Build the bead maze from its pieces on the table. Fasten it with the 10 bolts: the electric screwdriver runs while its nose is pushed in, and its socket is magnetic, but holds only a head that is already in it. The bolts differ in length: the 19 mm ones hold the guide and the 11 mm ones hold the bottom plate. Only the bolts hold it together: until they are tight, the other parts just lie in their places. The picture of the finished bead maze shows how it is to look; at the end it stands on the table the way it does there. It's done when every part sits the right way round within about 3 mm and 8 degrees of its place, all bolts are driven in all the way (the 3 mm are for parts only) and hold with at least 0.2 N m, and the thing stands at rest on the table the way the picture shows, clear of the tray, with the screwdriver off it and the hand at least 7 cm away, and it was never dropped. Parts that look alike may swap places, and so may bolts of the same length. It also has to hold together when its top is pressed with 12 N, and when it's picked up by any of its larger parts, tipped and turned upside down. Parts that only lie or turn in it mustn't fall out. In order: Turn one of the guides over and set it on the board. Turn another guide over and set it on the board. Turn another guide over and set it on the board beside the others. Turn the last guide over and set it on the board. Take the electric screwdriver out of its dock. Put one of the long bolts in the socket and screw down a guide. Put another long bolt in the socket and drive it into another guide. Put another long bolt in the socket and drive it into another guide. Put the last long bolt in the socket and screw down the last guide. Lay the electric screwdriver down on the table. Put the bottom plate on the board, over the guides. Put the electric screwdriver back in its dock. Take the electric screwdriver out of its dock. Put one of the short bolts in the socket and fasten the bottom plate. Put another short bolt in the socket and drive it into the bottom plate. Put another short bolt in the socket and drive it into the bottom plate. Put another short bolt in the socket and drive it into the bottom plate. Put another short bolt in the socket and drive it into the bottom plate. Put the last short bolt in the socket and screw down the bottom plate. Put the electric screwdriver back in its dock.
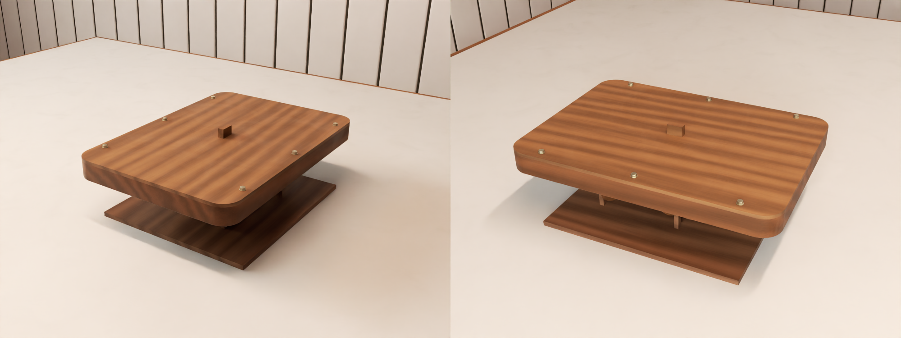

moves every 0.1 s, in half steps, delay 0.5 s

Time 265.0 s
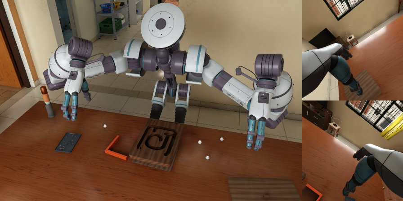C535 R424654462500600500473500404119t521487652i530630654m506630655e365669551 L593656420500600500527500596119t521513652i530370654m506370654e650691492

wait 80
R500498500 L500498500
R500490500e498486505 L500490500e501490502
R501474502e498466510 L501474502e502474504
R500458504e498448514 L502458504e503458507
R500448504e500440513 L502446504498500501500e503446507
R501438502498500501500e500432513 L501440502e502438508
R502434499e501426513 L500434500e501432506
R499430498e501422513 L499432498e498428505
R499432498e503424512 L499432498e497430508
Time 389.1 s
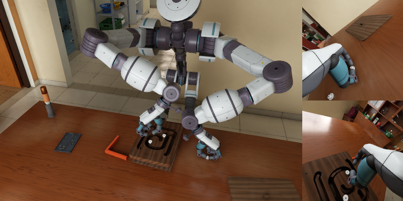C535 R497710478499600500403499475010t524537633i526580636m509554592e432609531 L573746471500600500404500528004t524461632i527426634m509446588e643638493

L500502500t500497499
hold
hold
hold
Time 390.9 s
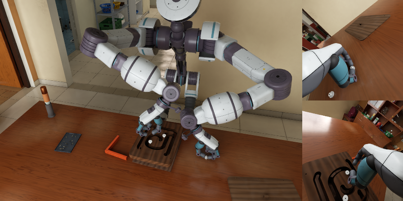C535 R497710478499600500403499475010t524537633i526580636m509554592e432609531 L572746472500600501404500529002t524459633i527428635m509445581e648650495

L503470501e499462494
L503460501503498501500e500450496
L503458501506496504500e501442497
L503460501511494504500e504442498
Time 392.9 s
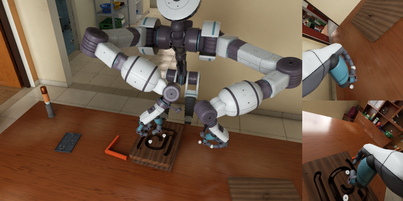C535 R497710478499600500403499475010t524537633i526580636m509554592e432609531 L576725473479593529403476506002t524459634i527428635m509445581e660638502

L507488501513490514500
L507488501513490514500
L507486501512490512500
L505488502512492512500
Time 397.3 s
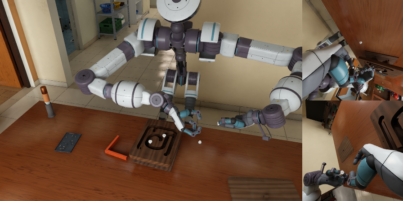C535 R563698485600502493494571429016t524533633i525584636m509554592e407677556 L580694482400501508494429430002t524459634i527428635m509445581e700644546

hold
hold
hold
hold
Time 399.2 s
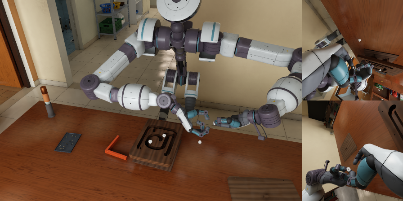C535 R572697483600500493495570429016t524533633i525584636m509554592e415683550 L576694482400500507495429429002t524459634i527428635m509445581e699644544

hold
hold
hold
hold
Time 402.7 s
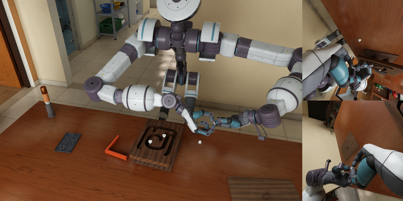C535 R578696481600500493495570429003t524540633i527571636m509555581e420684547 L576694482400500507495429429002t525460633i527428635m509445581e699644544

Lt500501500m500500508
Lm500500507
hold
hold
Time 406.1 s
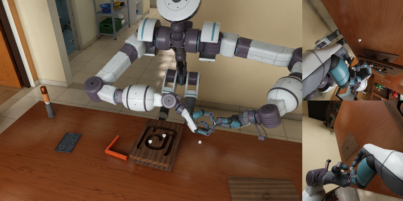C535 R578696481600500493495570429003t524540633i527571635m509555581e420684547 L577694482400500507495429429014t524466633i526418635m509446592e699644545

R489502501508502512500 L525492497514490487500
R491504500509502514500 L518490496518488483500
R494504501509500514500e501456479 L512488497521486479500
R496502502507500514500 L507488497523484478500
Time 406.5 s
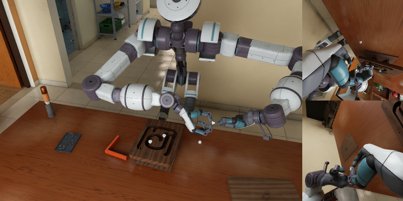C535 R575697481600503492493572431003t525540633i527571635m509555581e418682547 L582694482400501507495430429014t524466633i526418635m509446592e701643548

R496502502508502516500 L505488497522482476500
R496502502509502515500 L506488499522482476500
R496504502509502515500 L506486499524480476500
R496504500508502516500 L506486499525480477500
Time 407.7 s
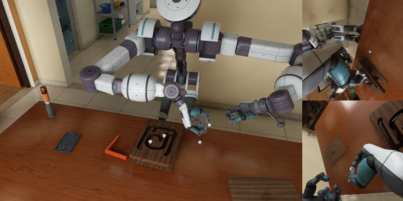C535 R570700482594532491469576444003t525540633i527571635m509555581e420662538 L591689480411543483501467406015t524467633i526417635m509446592e703640552

R495502503507502514500 L506488499521476479500
R495502503505502515500 L506488499519476480500
R495502503505502515500 L504488500519474480500
R495502503505502515500 L504488500520474482500
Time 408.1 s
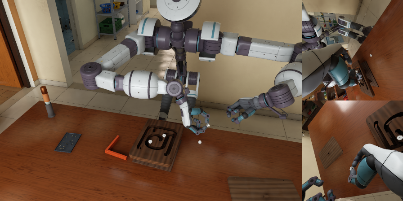C535 R569701483590542491460575447003t525540633i527571635m509555581e422656535 L593687479423559478513481403015t524467633i526417635m509446592e703639552

R493502503505502515500 L506488499518472483500
R493504503506502517500 L505488497518472483500
R492504502506502517500 L506488499518472483500
R492502502505502515500 L504490500518472483500e497490495
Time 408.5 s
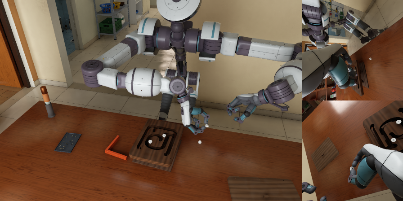C535 R567702483586551492452573451003t524540633i527571635m509555581e425651532 L595685479437573475528492404015t524467633i526417635m509446592e703638551

R493504503505502515500 L504490500518472483500
R493502503503502516500 L504490498518472483500
R493506503506502517500 L505492497517470483500
R494502501505502515500 L505490497517470485500
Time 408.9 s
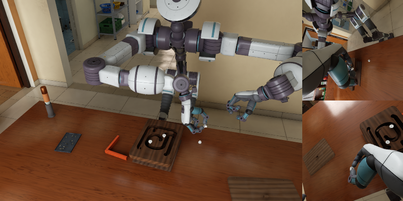C535 R565703484579560492443569455003t524540633i527571635m509555581e429646529 L597683479452584475546500411015t524467633i526417635m509446592e702638551

R493502503503502516500 L506490499517470485500
R490502502503502516500 L504490498517470485500
R490502502503502516500 L504490498516468486500
R492504502505502515500 L504490498516468486500
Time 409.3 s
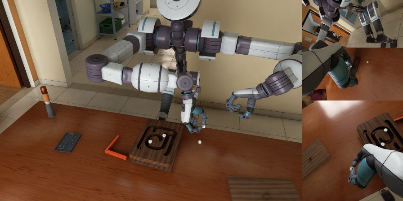C535 R563704484572569493435564458003t524540633i527571635m509555581e433641527 L599682479468592479563504422015t524467633i526417635m509446592e702636550

R493504503503502516500 L504490500515468489500
R493502503503502516500 L504492500515470489500
R493504503503502516500 L504494500513472490500
R490504502503502516500 L504494498510476493500
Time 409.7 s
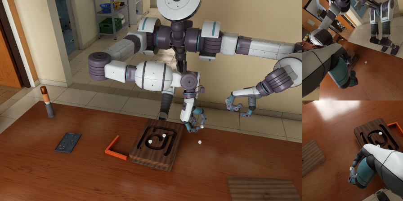C535 R561705485564576494428557461003t524540633i527571635m509555581e437636524 L600680479482597485578505438015t524467633i526417635m509446592e701636549

R490504502504502518500t500504499 L501496497508482494500
R493502503503504516500e530474488 L502496499505488496500
R493502503503504516500 L502498499503494496500e500494500
R490504502503502516500e528482489
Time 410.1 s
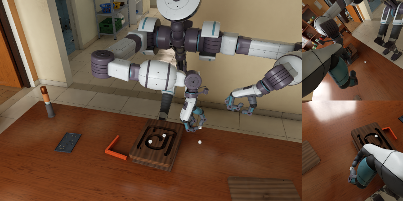C535 R559706486555583495422550463003t524540633i527571635m509555581e441633522 L602678479494600494591503458015t524467633i526417635m509446592e701636549

R492500502503502516500 Le501490502
R490510507503502516500e528498489
R494496501501504517500 Le502488504
R490514507504504518500e528500489
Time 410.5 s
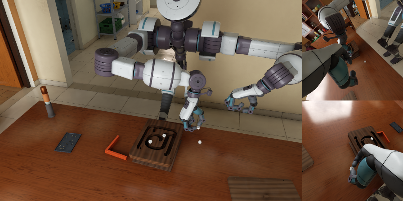C535 R557707486546589496416542466003t524540633i527571635m509555581e446629520 L602677479499600499596500471015t524467633i526417635m509446592e701636548

R491498500501502517500 Le502488504
R490512507503502516500e527502492
R489498501501504517500
R488514508504504518500
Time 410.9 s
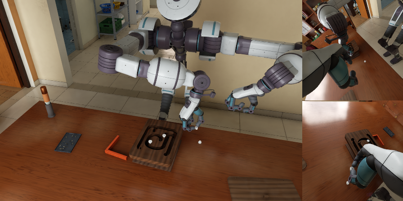C535 R555706486536593497411533468003t524540633i527571635m509555581e452624518 L602676479500600499596500472015t524467633i526417635m509446592e701635548

R486504504501502517500
R485506505501502517500i501496498 L500500500
R480506505501502515500e519482498
R477506507502504514500e521462501
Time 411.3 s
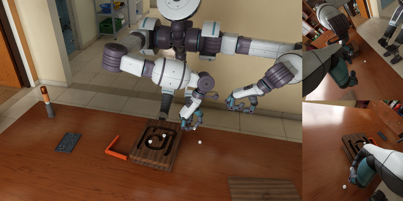C535 R552707487525597497407523470003t524540633i527571635m509555581e457621517 L603676479500600499596500472015t524467633i526417635m509446592e701635548

R470504507501504513500e515454504 Le501498502
R465504510501502511500
R462510513502500510500
R458496509502502508500
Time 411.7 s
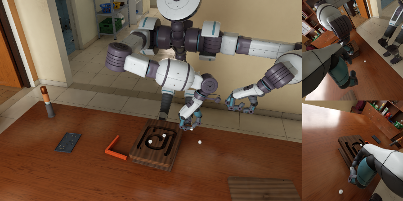C535 R549709488513599499405512473003t524540633i527571635m509555581e462621516 L603677479500600500596500472015t524467633i526417635m509446592e701635548

R452504511
R448504511
R449504513
R447502514501500502500
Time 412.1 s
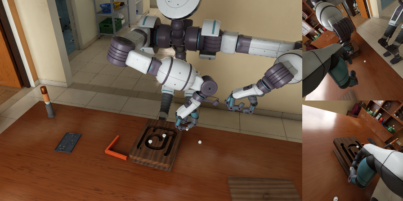C535 R543711491504600500403504475003t524540633i527571635m509555581e465615516 L603678479500600500596500472015t524467633i526417635m509446592e701635548

R447502514
R446504512e457488520
R446506512 Le501500502
R450506515e455494521
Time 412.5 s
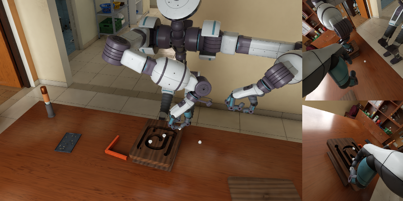C535 R533711492501600500403501476003t524540633i527571635m509555581e458614518 L602677479500600500596500472015t524467633i526417635m509446592e701635548

R451500509 Le502488504
R454516515e457514518
R460504505 Le501488502
R467520513e468516513
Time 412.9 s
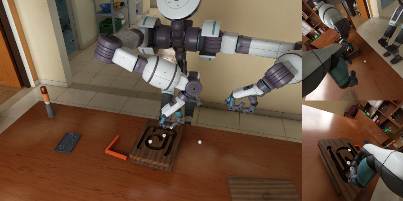C535 R522712495500600500403500475003t524540633i527571635m509555581e449612522 L602677479500600500596500472015t524467633i526417635m509446592e701635548

R476506505 Le502486504
R485520509
R493504499
hold
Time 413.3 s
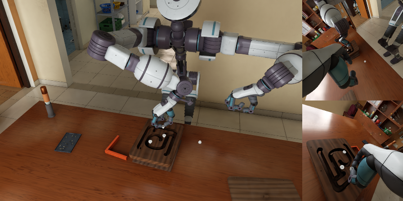C535 R512712497500600500403500475003t524540633i527571635m509555581e440610526 L602676479500600499596500472015t524467633i526417635m509446592e701635548

R500502500
hold
hold
hold
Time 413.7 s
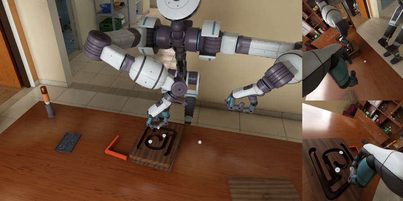C535 R507715499500600500403500475003t524540633i527571635m509555581e436611528 L602676479500600499596500472015t524467633i526417635m509446592e701634549

hold
hold
hold
R500504500
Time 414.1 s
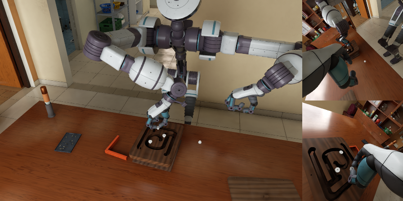C535 R507716499500600501403500476003t524540633i527571635m509555581e436612528 L602677479500600500596500472015t524467633i526417635m509446592e701635548

R500506500498500501500
R500510500
R500512500
R500512500501500502500
R498510501
R500508500
R500508500
R500506500
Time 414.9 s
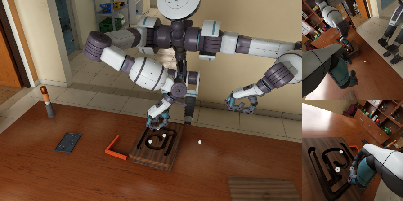C535 R507717499499600500403499476003t524540633i527571635m509555581e436612527 L602677479500600500596500472015t524467633i526417635m509446592e701635548

R500506500
R499504498
R499504498
R500504500
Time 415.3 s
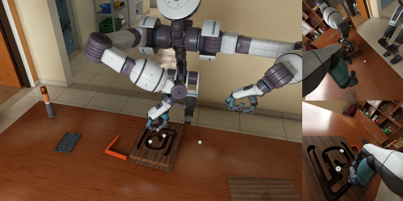C535 R506720499499600500403499476003t524540633i527571635m509555581e437614527 L603677479500600500596500472015t524467633i526417635m509446592e701635548

Rt501504498
R500502500
R500500500
hold
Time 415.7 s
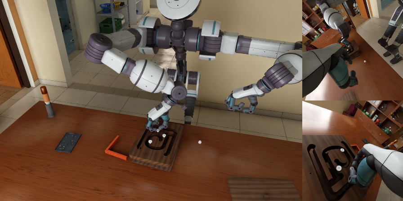C535 R506721499499600500403499476003t524540633i527571635m509555581e437615527 L602677479500600500596500472015t524467633i526417635m509446592e701635548

hold
hold
hold
hold
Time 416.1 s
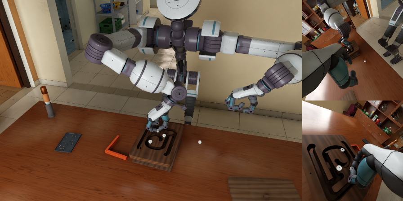C535 R506721499499600500403499476003t524540633i527571635m509555581e437615526 L602677479500600500596500472015t524467633i526417635m509446592e701635548

hold
Rt500503499i500497499
Rt500501500i500499500
Rt500499500i500501500
hold
Rt500498500i500502500
Rt500497500i499505500m500499504
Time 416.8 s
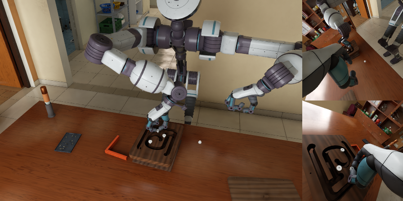C535 R506721499499600500403499476003t525540633i527571635m509555581e437615526 L602677479500600500596500472015t524467633i526417635m509446592e701635548

Rt500495500i499508500m500499507
Rt500497500m500499509
Rt500499500m500500507
Rt500502500m500500505
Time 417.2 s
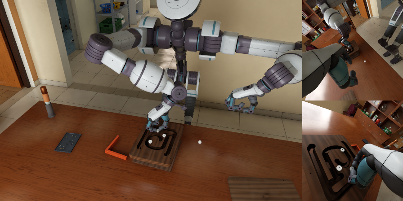C535 R506721499499600500403499476004t524539633i527571635m509555581e437615526 L602677479500600500596500472015t524467633i526417635m509446592e701635548

hold
hold
Rm500500501
hold
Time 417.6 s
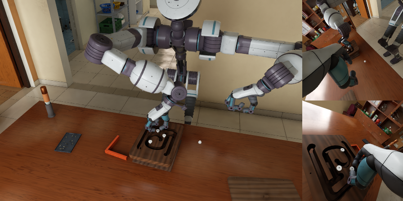C535 R506721499499600500403499476011t524535633i526578635m509554587e437615526 L602677479500600500596500472015t524467633i526417635m509446592e701635548

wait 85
R500496500 L497504504496508497500
R499490498 L490512507493520494500
R499476498 L480522514489536492500
R500464500t500498500i500502500 L474532519487552486500
R507454497502498490500t500496500i499504500 L471538523483564483500
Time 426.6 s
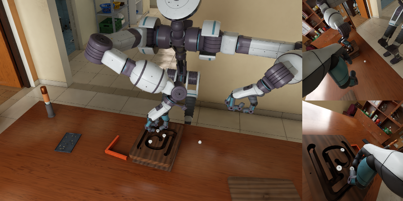C535 R506721499499600500403499476010t524537633i526580636m509554593e437615526 L602677479500600500596500472015t524467633i526417635m509446592e701635548

R514452493504494480500 L470540525482572484500
R526460485508492461500 L468542526484574485500
R537472480509488445500 L467542529486576484500e463502444
R545482474510486431500e401548562 L468542526489576485500
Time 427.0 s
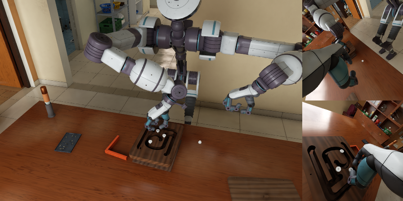C535 R506718499499600500403499476010t524537633i526580636m509554593e436614527 L600680481504600494589494455015t524467633i526417635m509446592e700635545

R550486474506484424500 L468540526490576487500e461504450
R553488477500486420500 L472542524492576488500
R553484477493488419500 L472538524492578488500
R548498484487492420500 L473548528499578487500
